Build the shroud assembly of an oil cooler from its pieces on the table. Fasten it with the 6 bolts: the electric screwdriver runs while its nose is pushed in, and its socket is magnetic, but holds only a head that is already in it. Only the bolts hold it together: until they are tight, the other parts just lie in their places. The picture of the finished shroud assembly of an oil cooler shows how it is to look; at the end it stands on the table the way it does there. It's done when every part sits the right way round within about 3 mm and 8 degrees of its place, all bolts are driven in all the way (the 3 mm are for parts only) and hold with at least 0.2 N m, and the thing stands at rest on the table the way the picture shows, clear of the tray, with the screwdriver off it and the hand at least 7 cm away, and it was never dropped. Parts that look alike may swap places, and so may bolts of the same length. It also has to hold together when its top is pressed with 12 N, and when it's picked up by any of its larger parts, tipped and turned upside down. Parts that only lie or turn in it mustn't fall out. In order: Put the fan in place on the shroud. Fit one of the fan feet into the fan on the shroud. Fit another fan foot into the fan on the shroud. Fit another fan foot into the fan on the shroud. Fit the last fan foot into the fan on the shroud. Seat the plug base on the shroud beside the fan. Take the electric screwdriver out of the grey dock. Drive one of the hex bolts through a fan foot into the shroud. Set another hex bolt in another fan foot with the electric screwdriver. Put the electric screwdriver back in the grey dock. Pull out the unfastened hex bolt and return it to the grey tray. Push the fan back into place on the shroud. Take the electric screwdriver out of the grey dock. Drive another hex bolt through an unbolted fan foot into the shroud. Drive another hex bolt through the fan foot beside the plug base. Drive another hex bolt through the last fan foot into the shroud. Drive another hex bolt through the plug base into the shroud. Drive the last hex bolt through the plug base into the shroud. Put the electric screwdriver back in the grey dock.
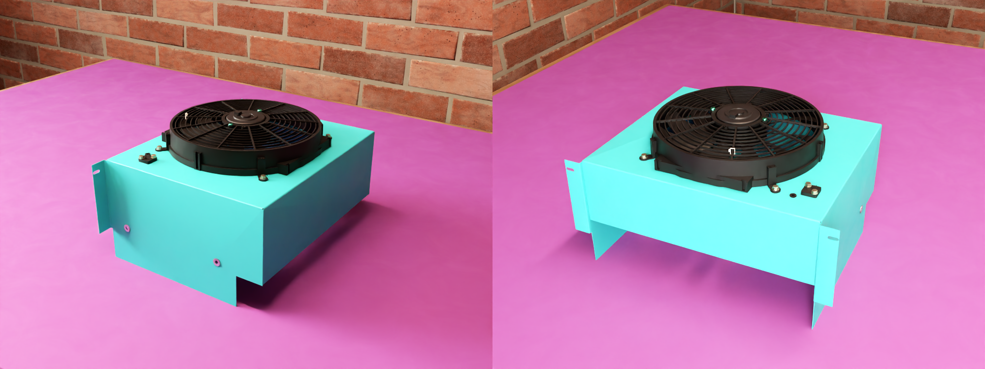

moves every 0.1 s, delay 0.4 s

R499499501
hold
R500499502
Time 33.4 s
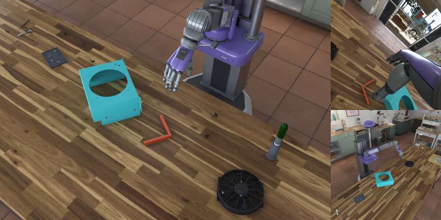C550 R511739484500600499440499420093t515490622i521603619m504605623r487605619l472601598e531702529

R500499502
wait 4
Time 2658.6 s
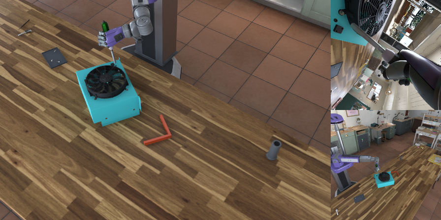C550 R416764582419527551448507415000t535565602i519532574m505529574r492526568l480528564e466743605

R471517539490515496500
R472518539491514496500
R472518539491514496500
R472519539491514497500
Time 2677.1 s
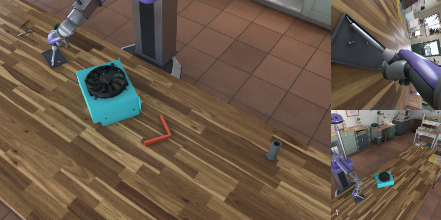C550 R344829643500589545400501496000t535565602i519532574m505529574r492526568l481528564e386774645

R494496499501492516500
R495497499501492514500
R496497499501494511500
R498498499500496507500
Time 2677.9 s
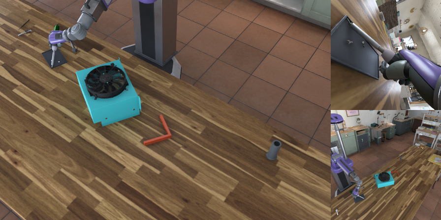C550 R339827642461581544408468478000t535564602i519532574m505529574r492526568l481529564e396783649

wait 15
R500499500
R501499499500501500500
R501499498
R500498499500500500500
R499498500
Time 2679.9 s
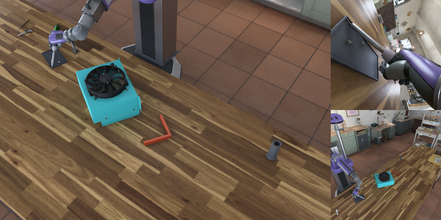C550 R338827642459580544409466477000t535564602i519532574m505529574r492526568l481529564e396784649

hold
R500499500
hold
R500500500
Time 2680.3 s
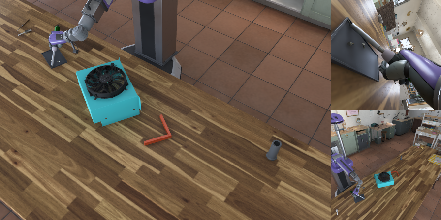C550 R339827641459580544409466477000t535564602i519532574m505529574r492526568l481529564e396784648

R500501501
hold
Rl502501493
R503501500500503495500
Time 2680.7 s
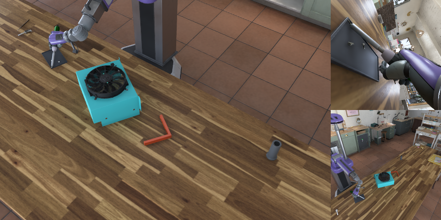C550 R339827641459580544409466477000t535564602i519532574m505529574r492526568l481529564e396784648

R506502501499507489500
R508502501498510484500
R508501500498511483500
R508500500499511483500
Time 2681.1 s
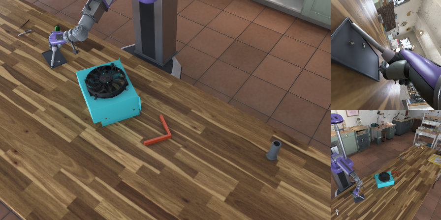C550 R339828642462581544408468479000t535564602i519532574m505529574r492526568l480529564e395784648

R509500500499510483500
R509499500498510483500
R509499500498511482500
hold
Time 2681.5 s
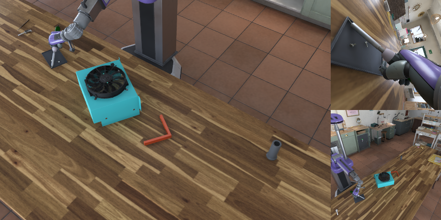C550 R343829642487588545401489494000t535564602i519532574m505529574r492526568l481529564e390777644

R500499500501501498500
R496499501502495507500
R493499501502492513500
R493498501502492513500l502500492
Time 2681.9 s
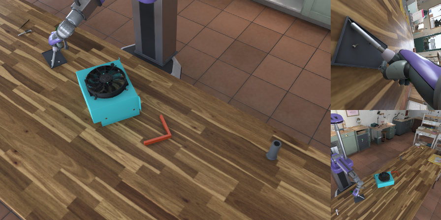C550 R347830641512590543401510506000t535564602i519532574m505529574r492526568l481529564e383773641

R495497500501494509500
R499497499500499501500
R504498499499505492500
R506498498499508488500
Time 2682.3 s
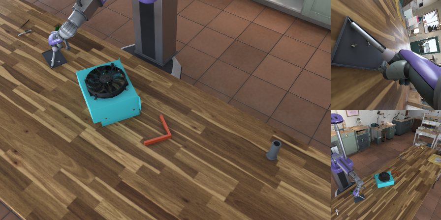C550 R345829642496589545400496498000t535564602i519532574m505529574r492526568l481529564e387776642

R506496497499508487500
R503496498499504494500
R498496499500497504500l502501493
R496497499501496506500
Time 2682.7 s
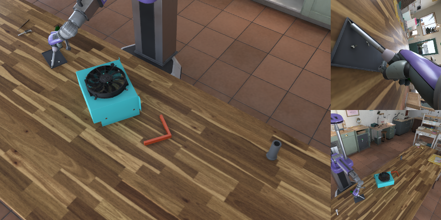C550 R346829641503589545400502502000t535564602i519532574m505529574r492526568l480528564e385774641

hold
R499499500500499501500
hold
hold
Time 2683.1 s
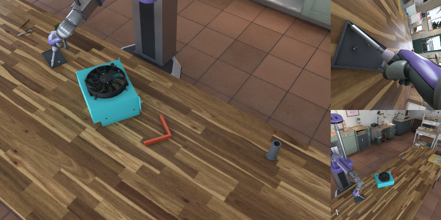C550 R346828640504589545400503502000t535564602i519532574m505529574r491526568l480528564e385773641

hold
hold
hold
hold
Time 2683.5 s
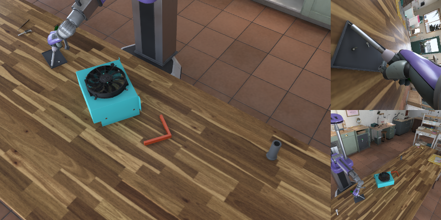C550 R345828640502590544400502501000t535564602i519532574m505529574r491526568l480528564e385773641

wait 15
R500498501
Rl502502492
R500497502
R500496502
R500495502
R501494502l502501492
R501491503
R500491503
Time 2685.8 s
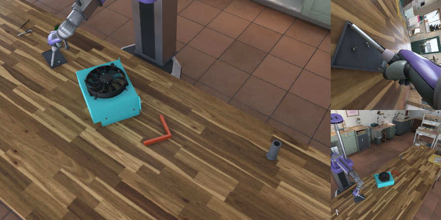C550 R346827641502589545400502501000t535564602i519532574m505529574r491526568l480529564e385773641

R500494502
hold
hold
hold
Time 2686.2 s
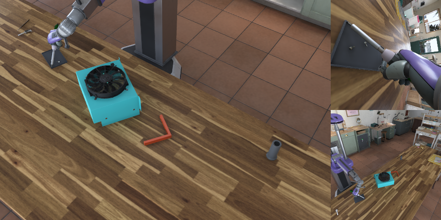C550 R346825641502589545400502501000t535564602i519532574m505529574r491526568l480529564e386770642

hold
Rl502500492
hold
hold
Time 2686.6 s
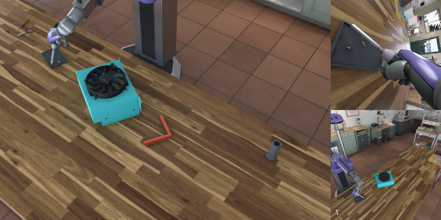C550 R346824642502589545400502501000t535564602i519532574m505529574r491526568l480529564e386770642

hold
hold
hold
hold
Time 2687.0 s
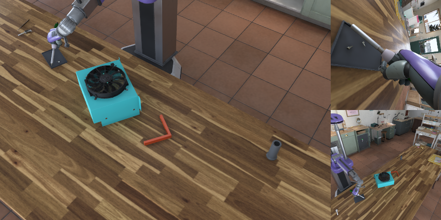C550 R346824642502589545400502501000t535564602i519532574m505529574r491526568l480528564e386770642

hold
hold
hold
hold
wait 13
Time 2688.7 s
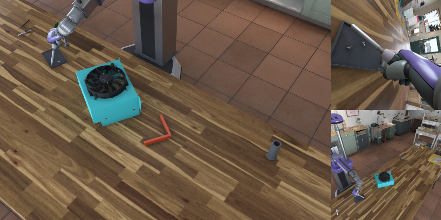C550 R346824642502589545400502501000t535564602i519532574m505529574r491526568l480528564e386770642

hold
hold
hold
hold
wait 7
